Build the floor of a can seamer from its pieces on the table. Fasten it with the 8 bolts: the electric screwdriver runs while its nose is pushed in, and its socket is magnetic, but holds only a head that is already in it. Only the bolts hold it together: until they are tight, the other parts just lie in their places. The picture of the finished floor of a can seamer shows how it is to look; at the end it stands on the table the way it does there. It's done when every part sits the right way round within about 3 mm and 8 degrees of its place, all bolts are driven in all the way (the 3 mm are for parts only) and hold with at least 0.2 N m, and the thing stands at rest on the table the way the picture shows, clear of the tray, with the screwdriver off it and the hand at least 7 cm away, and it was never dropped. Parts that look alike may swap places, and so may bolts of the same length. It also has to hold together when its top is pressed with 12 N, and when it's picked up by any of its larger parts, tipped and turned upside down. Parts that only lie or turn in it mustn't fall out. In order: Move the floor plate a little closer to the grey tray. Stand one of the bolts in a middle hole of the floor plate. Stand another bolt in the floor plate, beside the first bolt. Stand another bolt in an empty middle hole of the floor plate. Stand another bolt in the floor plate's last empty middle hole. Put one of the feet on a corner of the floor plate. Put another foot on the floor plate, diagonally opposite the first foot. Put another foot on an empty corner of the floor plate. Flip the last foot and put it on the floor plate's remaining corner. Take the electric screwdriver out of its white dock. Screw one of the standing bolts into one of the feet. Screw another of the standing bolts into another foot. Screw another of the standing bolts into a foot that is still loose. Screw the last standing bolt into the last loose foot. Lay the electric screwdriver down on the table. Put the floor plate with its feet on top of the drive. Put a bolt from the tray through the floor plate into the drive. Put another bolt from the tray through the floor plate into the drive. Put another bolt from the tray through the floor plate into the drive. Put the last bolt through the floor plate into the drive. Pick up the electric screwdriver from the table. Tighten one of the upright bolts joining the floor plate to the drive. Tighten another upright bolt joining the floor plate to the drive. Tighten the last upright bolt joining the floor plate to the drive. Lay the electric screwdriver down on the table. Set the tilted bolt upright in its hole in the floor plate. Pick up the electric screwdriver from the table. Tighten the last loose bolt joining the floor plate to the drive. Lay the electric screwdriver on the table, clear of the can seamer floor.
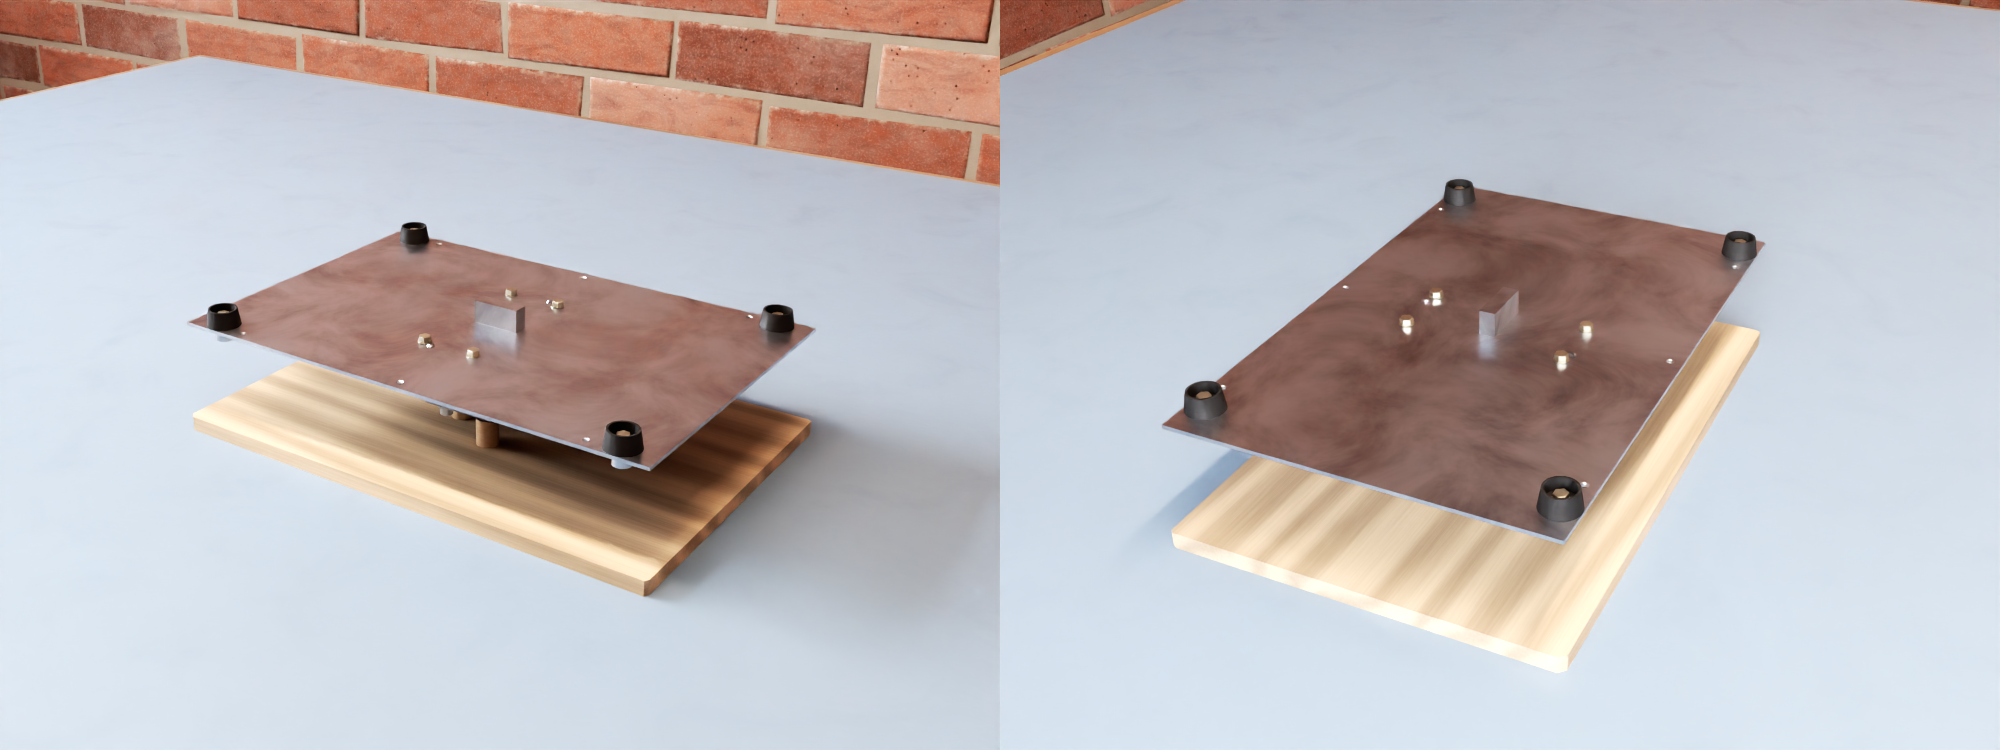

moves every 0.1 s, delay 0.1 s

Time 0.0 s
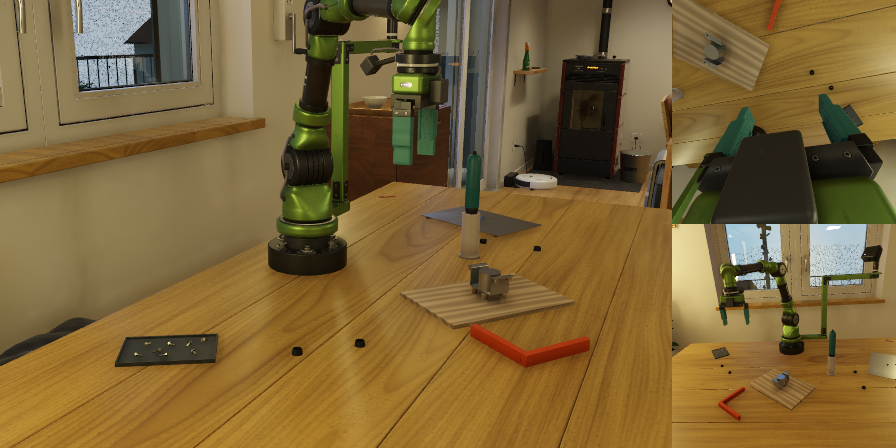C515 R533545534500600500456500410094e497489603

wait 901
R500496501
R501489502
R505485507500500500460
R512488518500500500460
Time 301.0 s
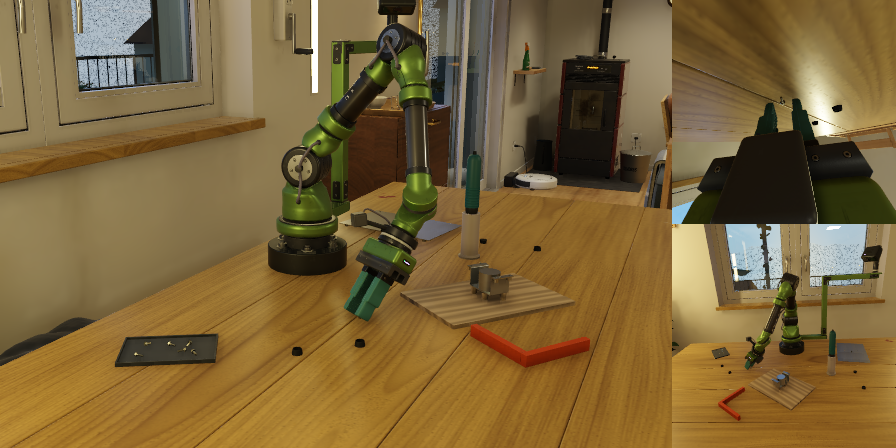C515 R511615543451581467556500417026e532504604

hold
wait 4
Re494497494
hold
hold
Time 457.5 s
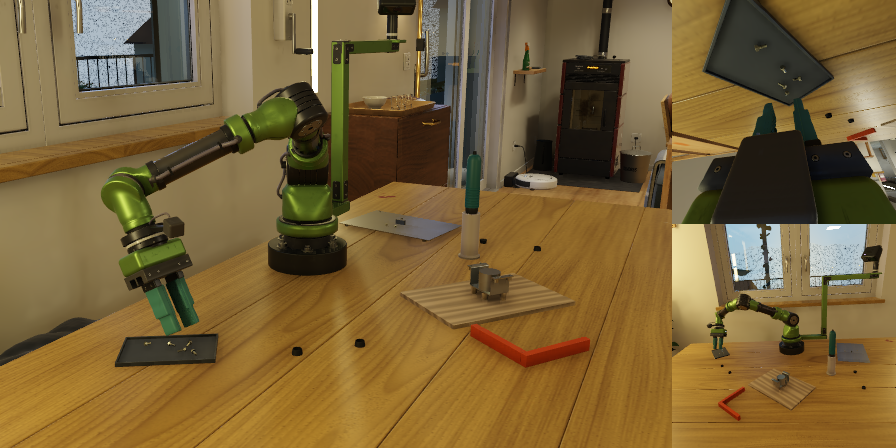C515 R444607507540588475553500585028e487528553

R503511500
R503511499
R504509499
R504508500500499500500
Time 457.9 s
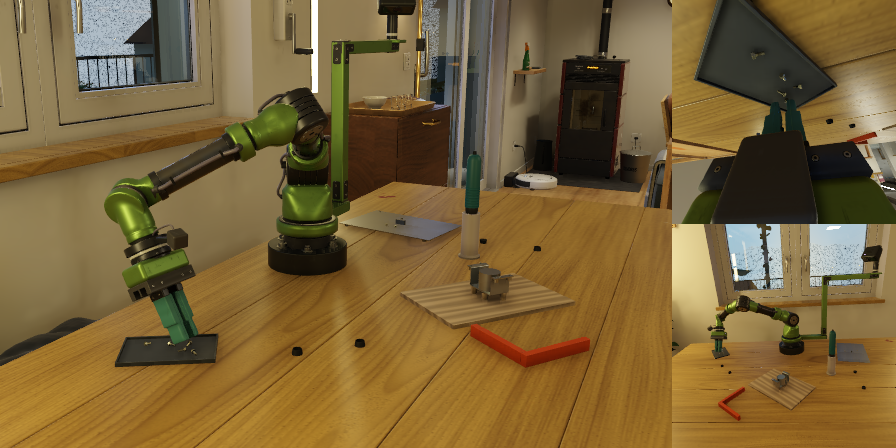C515 R446612506540588476552500585010e487531552

R502506500
R500505500
R500503500
R500502500
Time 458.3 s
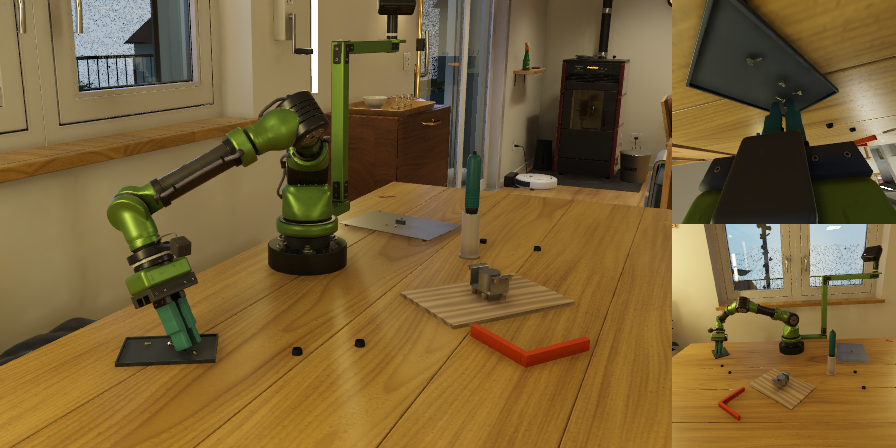C515 R446614507540588476551500586010e487532551

R500502500
R500501500500500500490
hold
hold
hold
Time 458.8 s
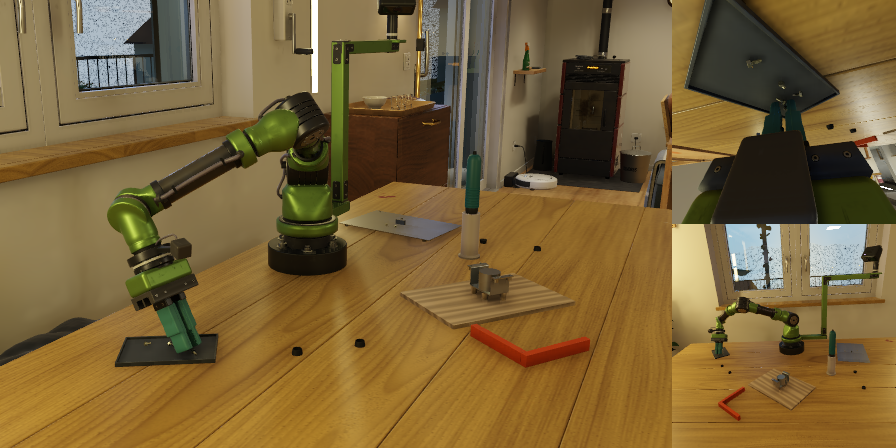C515 R447615506540588476551500586010e487532551

hold
hold
hold
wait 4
Re477474513
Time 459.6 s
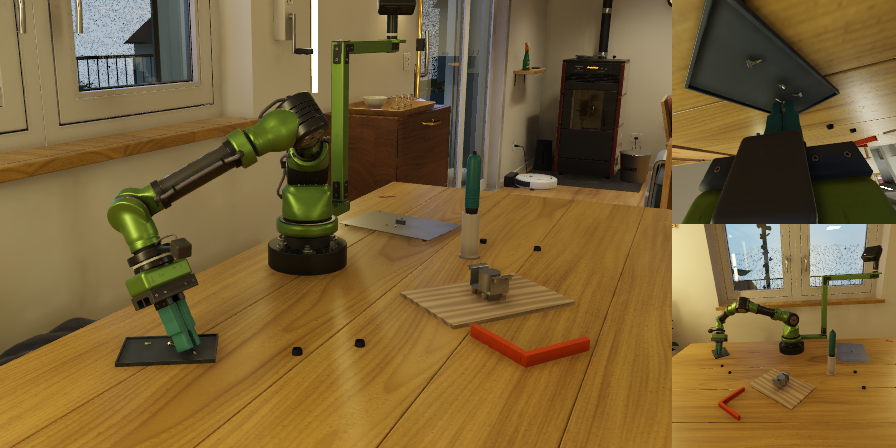C515 R447615506540588476551500586006e487532551

hold
hold
hold
hold
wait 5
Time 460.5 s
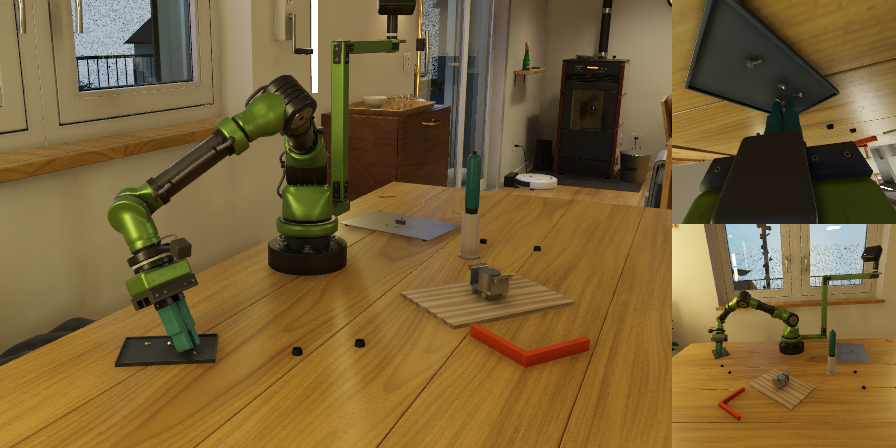C515 R447615506540588476551500586005e482526555

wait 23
R500497501
R502491504e507498501
R505484509500497500500e513497501
R508481515500492500500e515495503
R512480523500488500500e516492505
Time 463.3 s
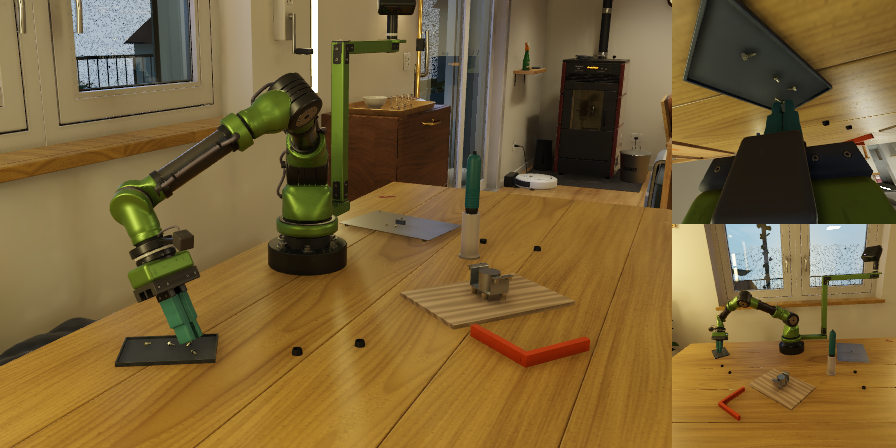C515 R448611509541588477550500587006e485525555

R516481532500485499500
R518487538501483499500e510478515
R519497540501483500500
R518506538501484500500
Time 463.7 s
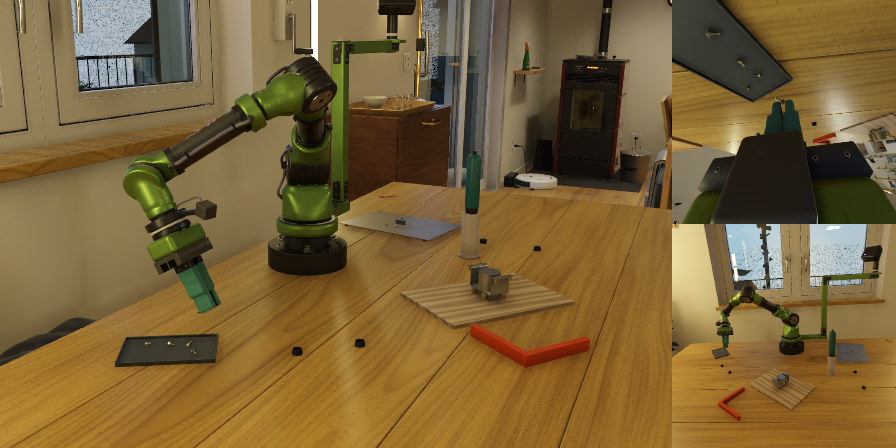C515 R454603522545588485530500595005e491518560

R516513533501485500500
R513516527501487500500
R510516521500489500500
R507514515500493500500
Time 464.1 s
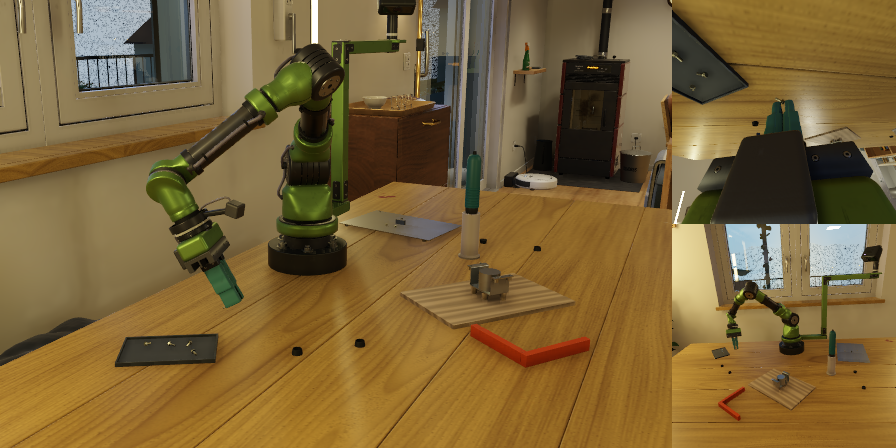C515 R461608536547588496509500600005e493513563

R504512511500497500500
R503508507
R501504503500499500500
hold
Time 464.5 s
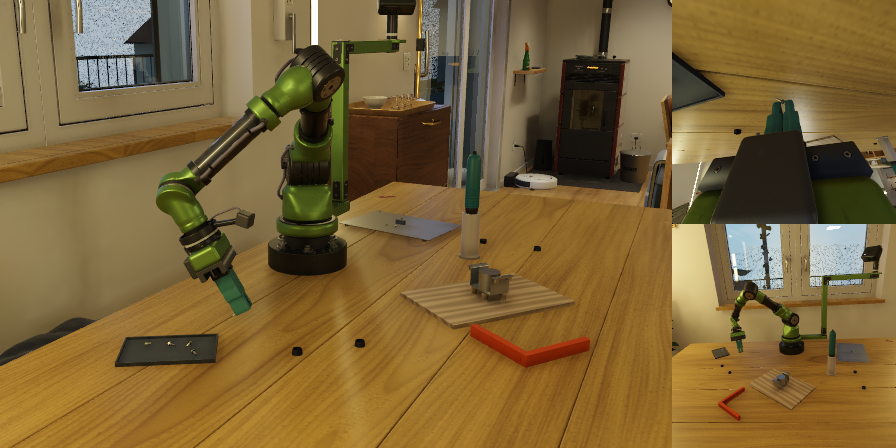C515 R463613541547588499502500600005e494514563

hold
hold
hold
hold
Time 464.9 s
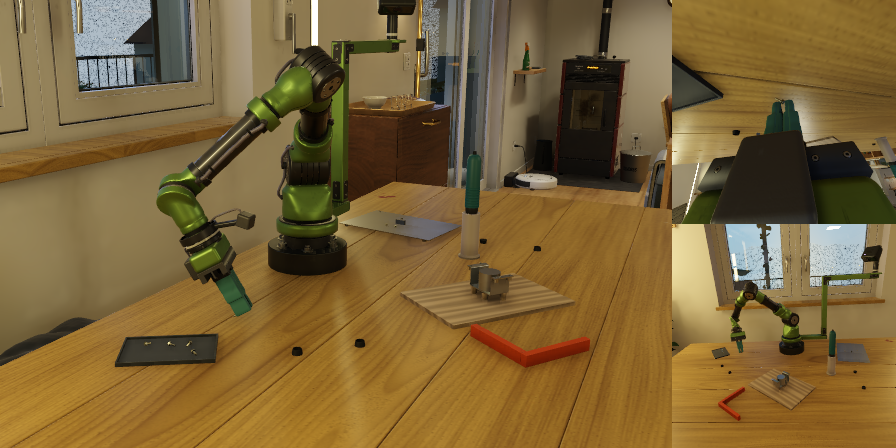C515 R463613542547588499501500600005e494514563

hold
hold
hold
R500501500
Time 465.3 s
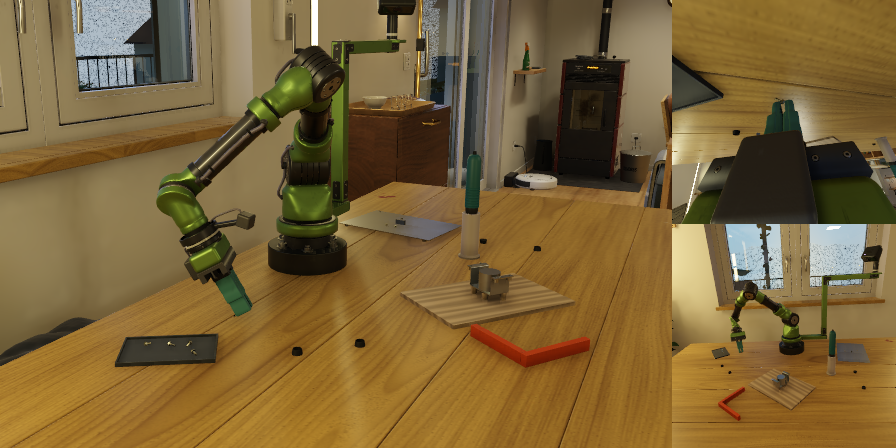C515 R463613542547588499501500600004e494514563

R500505500
R500506500501501500500
R500498500500500500500
hold
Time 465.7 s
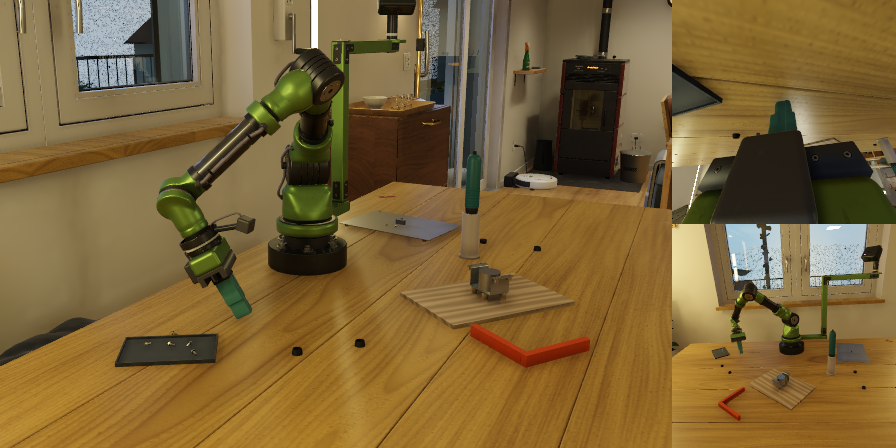C515 R463615542547588500502499600000e493515562

hold
hold
hold
hold
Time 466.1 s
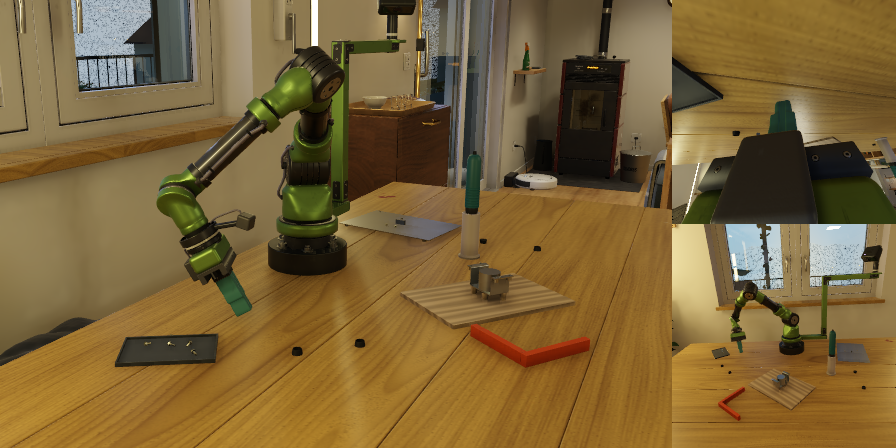C515 R463614542547588499501500600000e493514563

hold
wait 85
R500497500500500500528
R500492500500499501500
R500490500500496504500
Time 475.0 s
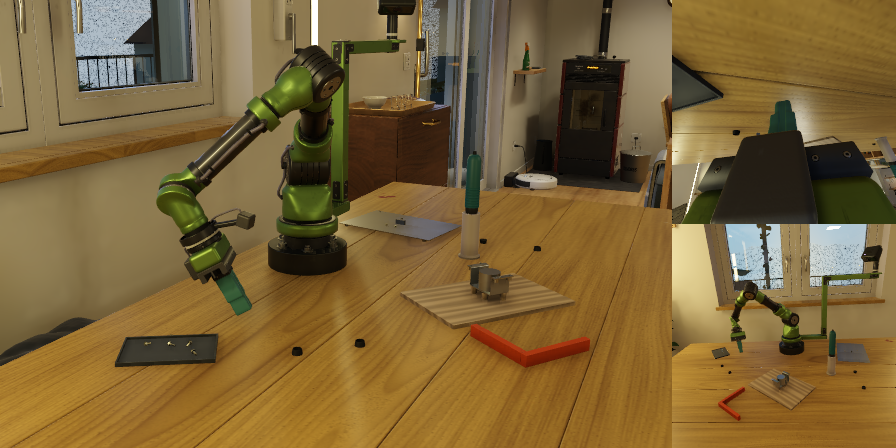C515 R463613542547588499501500600000e494514563

R500492499500493507500
R500495499499491510500
R499496500499490512500
R500496500498489513500
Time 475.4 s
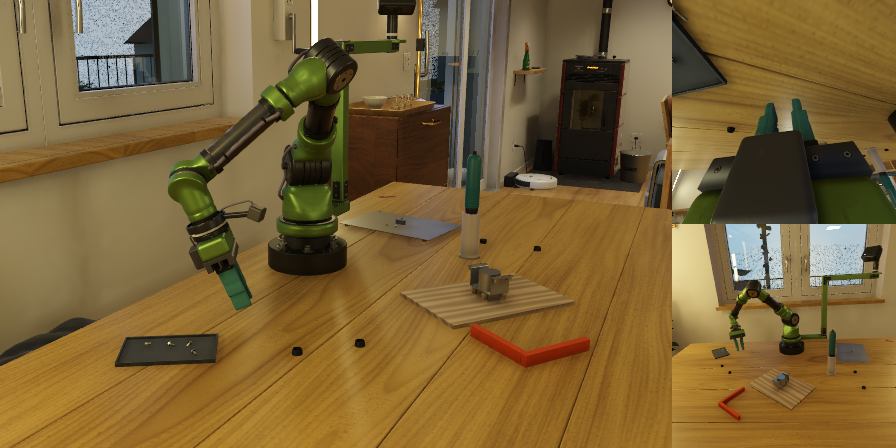C515 R463610541535594503490500599028e499511566

R500495500498488514500
R499495500497489514500
R498496500496489514500
R499497500496489513500
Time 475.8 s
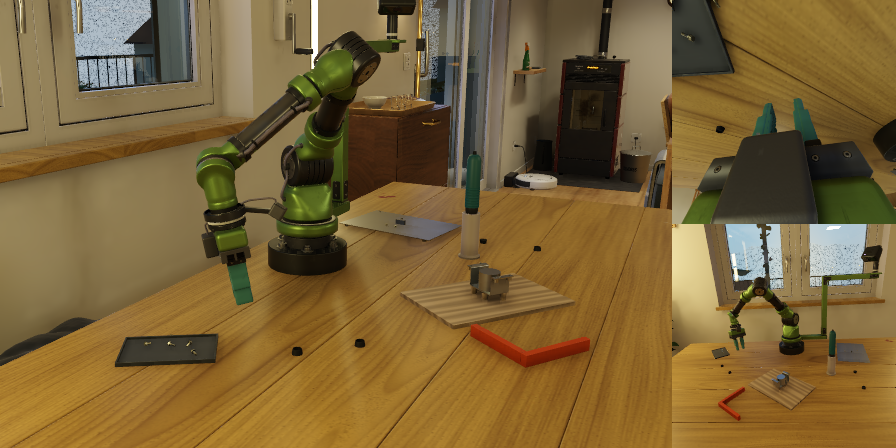C515 R463607542514599503473501596028e509508573

R499498500496491511500
R499499500497492509500
R499501501497493508500
R499503500498494505500e510502504
